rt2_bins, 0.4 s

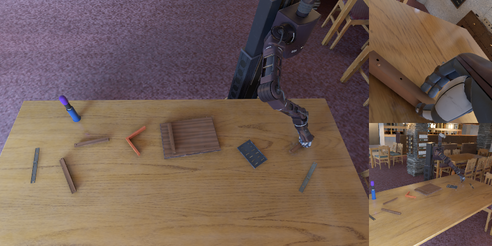R 521 -186 20, 12 0 -99, 99 4 12, 16, tips 13 24 104, 20 52 106, 5 52 105, -8 35 51, -18 34 46. Base. Camera 665 -1087 1180, -44 28 -85, 52 86 2

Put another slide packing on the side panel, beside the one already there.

0 133 128 129 126 181 129 254 129 128 128 128 128 128 128 129 128 128 128 128 128 128 128 128 128 128
